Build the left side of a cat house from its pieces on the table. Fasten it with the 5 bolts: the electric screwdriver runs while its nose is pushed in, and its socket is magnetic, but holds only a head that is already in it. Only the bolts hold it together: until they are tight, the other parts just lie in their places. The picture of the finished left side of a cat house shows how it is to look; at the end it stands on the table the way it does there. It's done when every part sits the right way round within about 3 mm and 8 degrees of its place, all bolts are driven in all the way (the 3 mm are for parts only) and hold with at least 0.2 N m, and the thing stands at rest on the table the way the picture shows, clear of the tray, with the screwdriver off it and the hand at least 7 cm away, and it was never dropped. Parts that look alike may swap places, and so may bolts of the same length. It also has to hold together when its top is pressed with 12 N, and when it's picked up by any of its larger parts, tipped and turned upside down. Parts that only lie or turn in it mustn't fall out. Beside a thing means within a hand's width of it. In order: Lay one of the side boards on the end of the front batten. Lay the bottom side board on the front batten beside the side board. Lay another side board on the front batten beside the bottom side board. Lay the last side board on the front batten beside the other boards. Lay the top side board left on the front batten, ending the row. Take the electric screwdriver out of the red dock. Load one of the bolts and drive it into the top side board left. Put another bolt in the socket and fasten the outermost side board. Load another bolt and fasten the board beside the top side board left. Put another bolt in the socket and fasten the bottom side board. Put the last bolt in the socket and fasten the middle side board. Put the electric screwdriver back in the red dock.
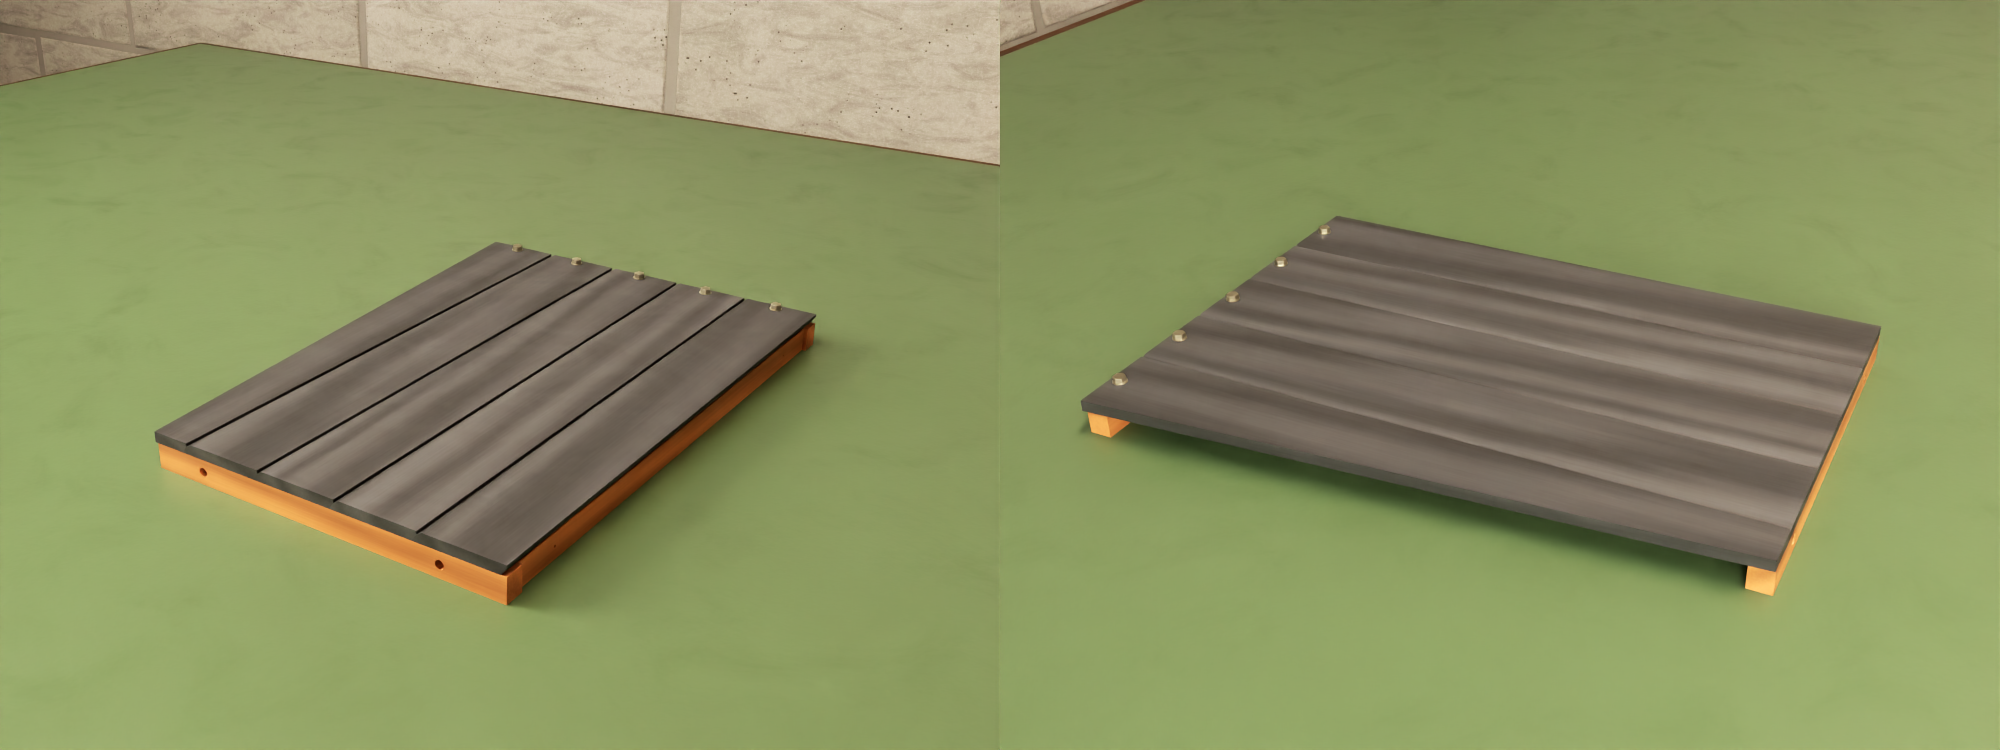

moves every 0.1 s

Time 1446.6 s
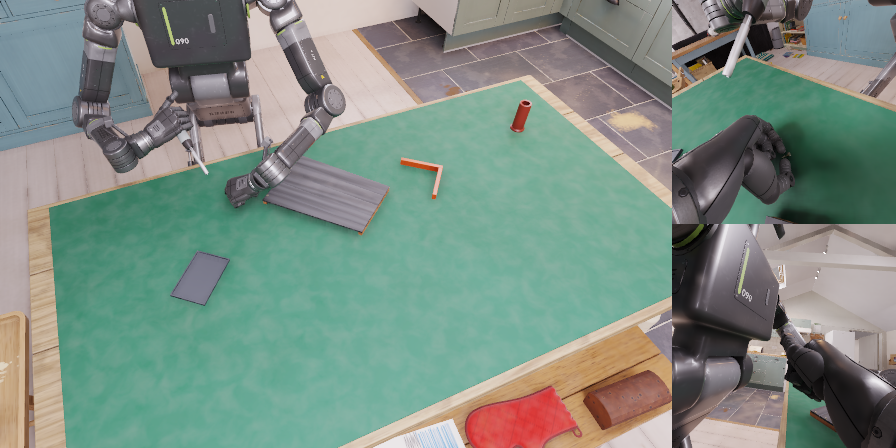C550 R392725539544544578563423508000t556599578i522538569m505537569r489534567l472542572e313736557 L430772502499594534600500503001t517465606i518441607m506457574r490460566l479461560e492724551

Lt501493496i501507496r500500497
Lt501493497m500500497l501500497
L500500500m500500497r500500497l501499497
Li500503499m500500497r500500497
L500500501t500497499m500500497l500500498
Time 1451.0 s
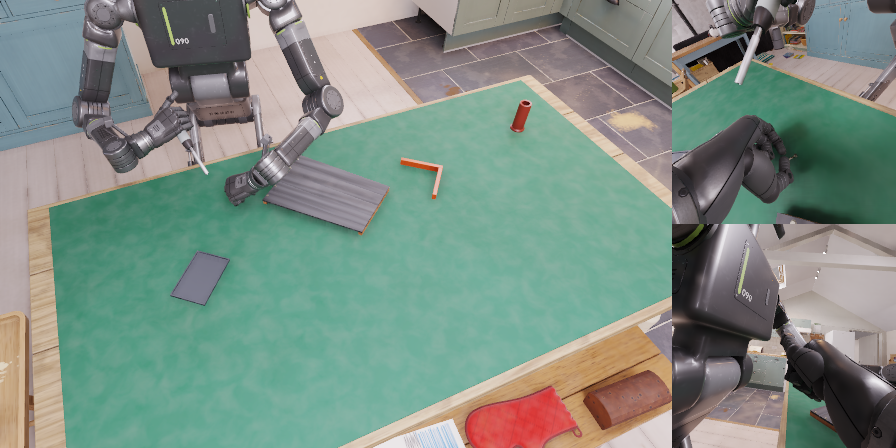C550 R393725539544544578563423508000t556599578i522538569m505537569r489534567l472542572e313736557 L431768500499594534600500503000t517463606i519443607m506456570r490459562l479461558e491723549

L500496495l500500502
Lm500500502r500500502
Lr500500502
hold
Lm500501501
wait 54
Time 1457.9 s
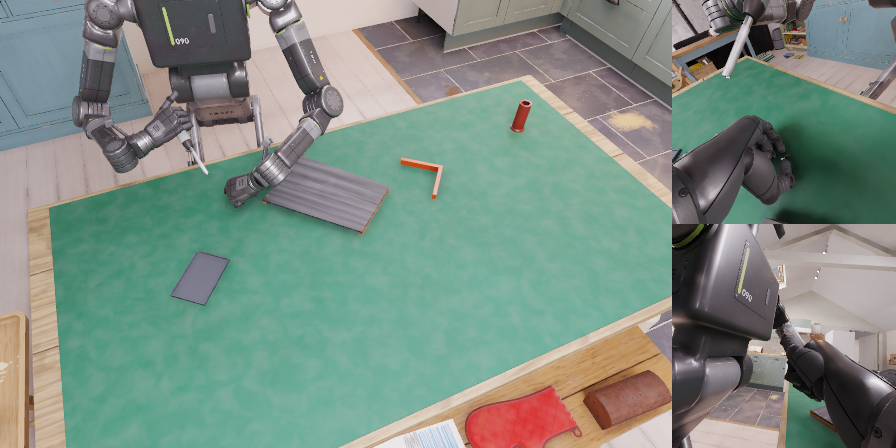C550 R393725539544544578563423508000t556599578i522538569m505537569r489534567l472542572e313736557 L430772503499594535600500503004t517467606i518439608m506457574r490460566l479461560e491725552

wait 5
L500501500i500501500
Lt500499500
Lt500496498i500504498m500500499r500500499l500500499
Lt501493497i501506497m500500497r500500497l500500497
Lt501493497i502507497
Lt501495498i501505498m500500497r500500497l501500497
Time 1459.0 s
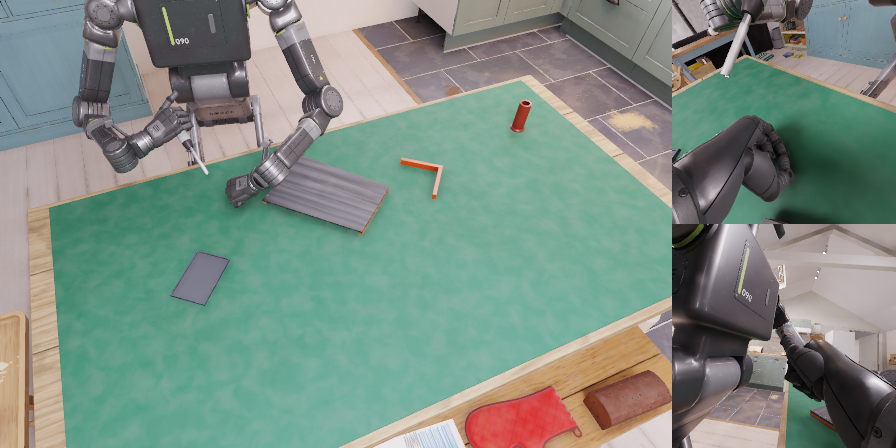C550 R393725539544544578563423508000t556599578i522538569m505537569r489534567l472542572e313736557 L430772503499594535600500503000t518460604i520446605m506457571r490460563l479461557e491725552

Lt500497499i500503499m500500497r500500497l501499498
Lt500497499i500503499m500500497l501499498
L500500501t500496499i501504499m500500497r500500497l500500498
Lm500500497l500500498
L500501501t500495498i501505498m500500497r500499497l500500498
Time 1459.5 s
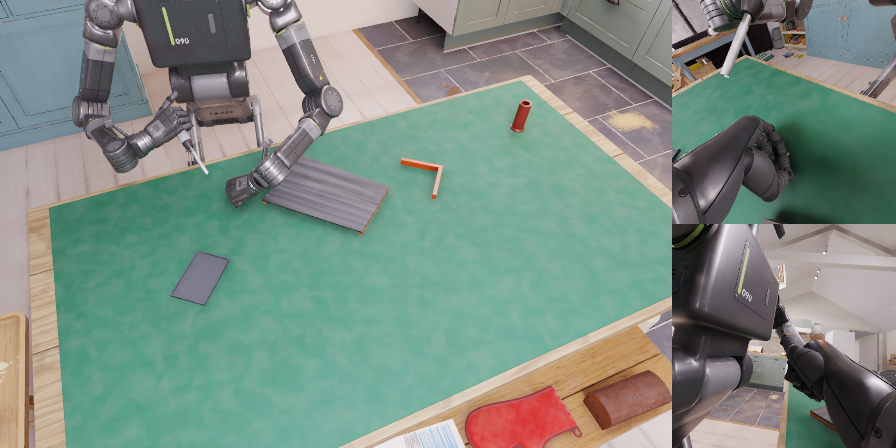C550 R393725539544544578563423508000t556599578i522538569m505537569r489534567l472542572e313736557 L430772503499594535600500503000t518460604i520446606m506457567r490460559l479460554e491725552

Lm500500497l500500498
Lt500494498r500499498l500499498
Lm500499498
Lr499499499l500499499
Lm500499499l500499499
Lm500499499r500499499
Lr500499499
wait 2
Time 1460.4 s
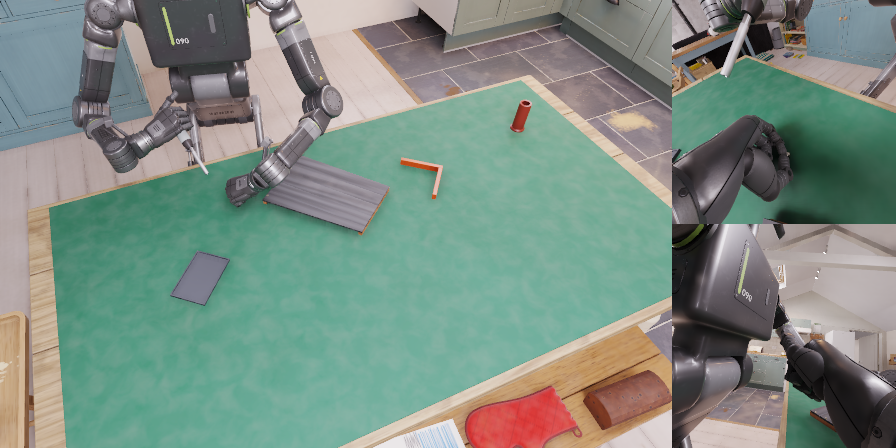C550 R393725539544544578563423508000t556599578i522538569m505537569r489534567l472542572e313736557 L430772503499594535600500503000t518459605i520446606m506455563r490457556l478458551e491725552

Le496504503
L500501501t501492495i501508495
L500500501t502488493i502512493
L501499501
L501497500t502487492
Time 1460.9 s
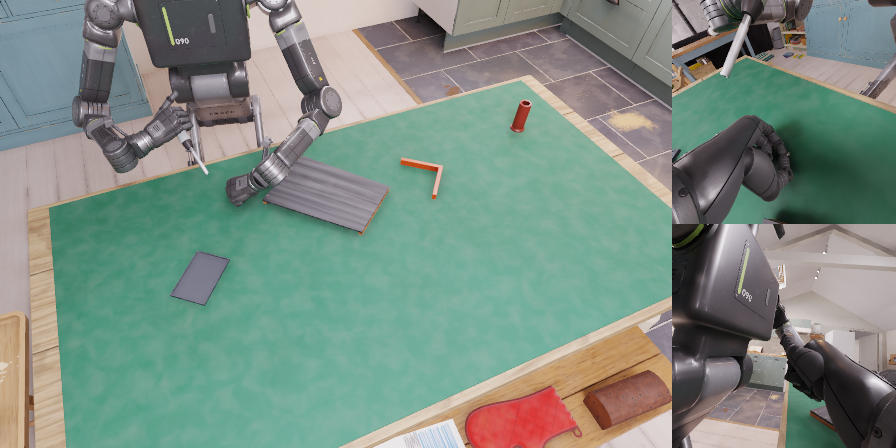C550 R392725539544544578563423508000t556599578i522538569m505537569r489534567l472542572e313736557 L430772503499594535600500503000t518459605i519447607m506455563r490457556l478458551e490726552

L500495500i503512492
L500491500
L500491501
hold
L500498500
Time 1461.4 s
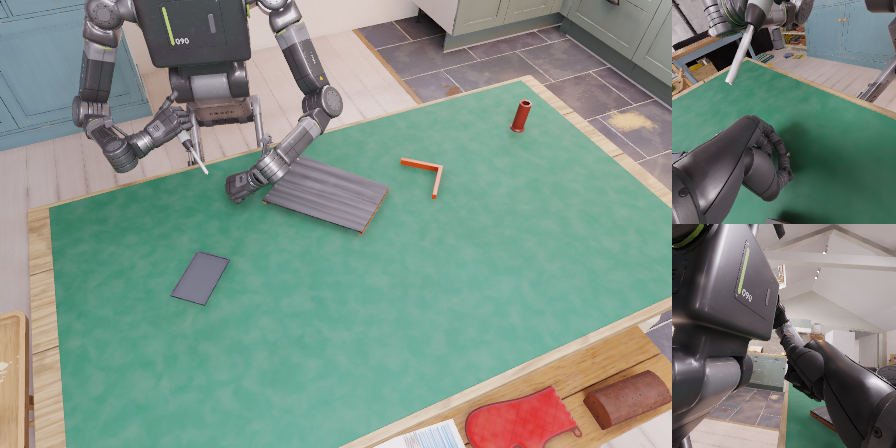C550 R393725539544544578563423508000t556599578i522538569m505537569r489534567l472542572e313736557 L430769503499594535600500503000t518459605i519447607m506455563r490457556l478458551e490726552

hold
L500499500
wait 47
Lt501487492
hold
hold
hold
hold
hold
hold
hold
hold
hold
hold
hold
hold
hold
hold
hold
hold
hold
hold
hold
hold
hold
hold
hold
hold
L500496500500499501500
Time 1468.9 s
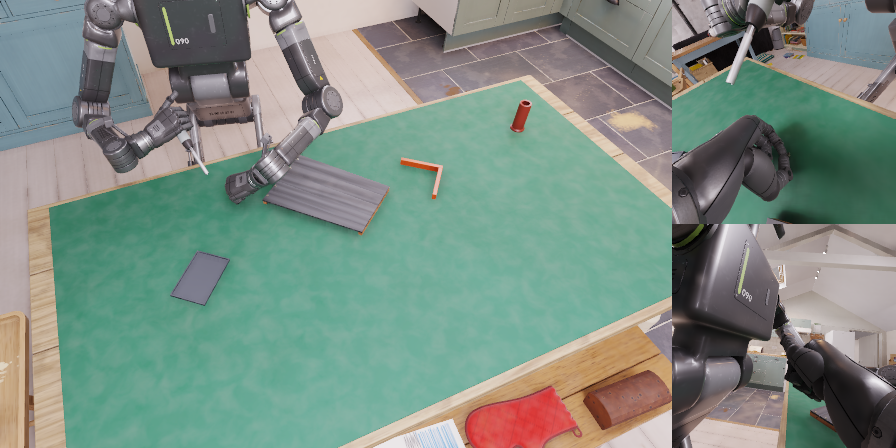C550 R393725539544544578563423508000t556599578i522538569m505537569r489534567l472542572e313736557 L430769503499594535600500503000t518459605i519447607m506455563r490457556l478458551e490726552

L500492500501498501500
L500484499503494503500
L499475496505488505500
L496471489507483508500
L493472481508479509500
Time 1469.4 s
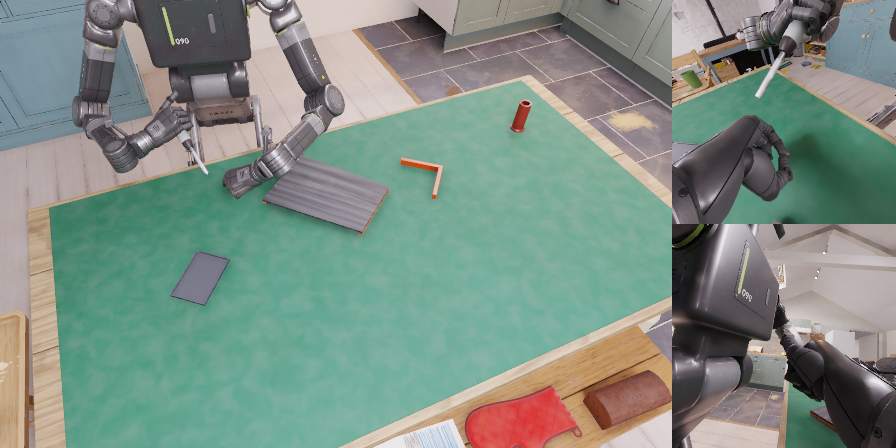C550 R393725539544544578563423508000t556599578i522538569m505537569r489534567l472542572e313736557 L428759500484590540597507522000t518459605i519447607m506455563r490457556l478458551e492725553

L487478473509477510500
L483485467510476511500
L480490470510477511500
L481491476509478510500
L485492488506482507500
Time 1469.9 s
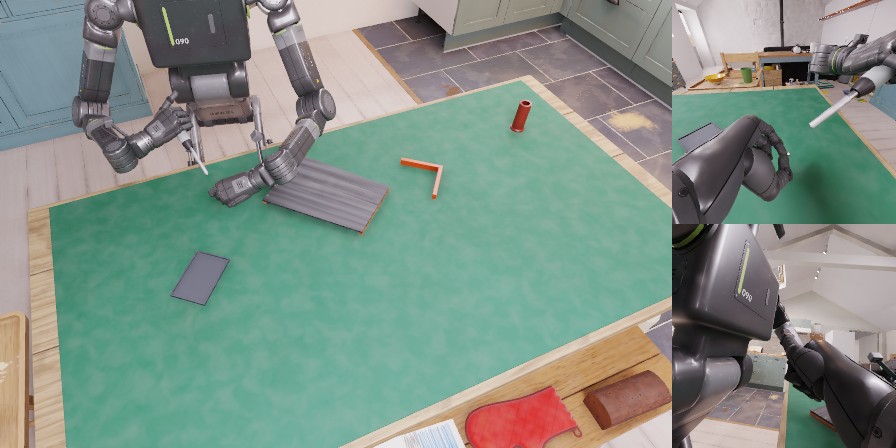C550 R392725539544544578563423508000t556599578i522538569m505537569r489534567l472542572e313736557 L418751486453577542579516559000t518459605i519447607m506455563r490457556l478458551e486727551

L489493497504487505500
L494495502502493503500
hold
L500499501
hold
hold
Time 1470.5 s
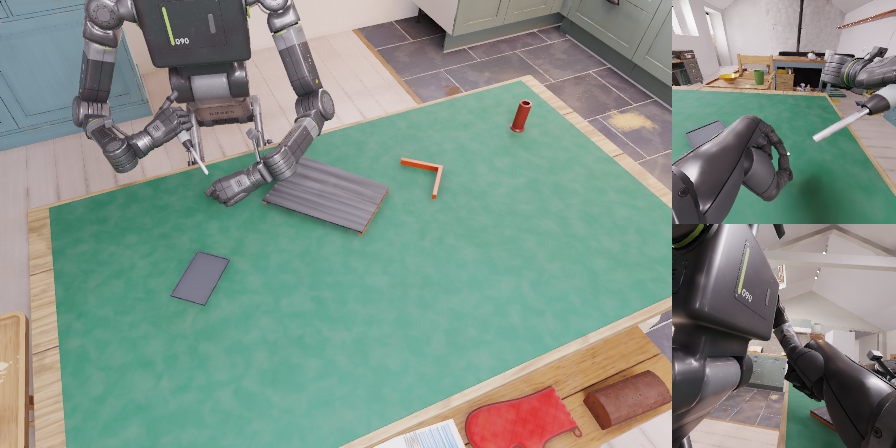C550 R393725539544544578563423508000t556599578i522538569m505537569r489534567l472542572e313736557 L416750486447575540573517566000t518459605i519447607m506455563r490457556l478458551e485730554

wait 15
L500499501500500501500
L499498503496497505500
L498496505492493510500
L497494509487488515500
L495493511485486519500
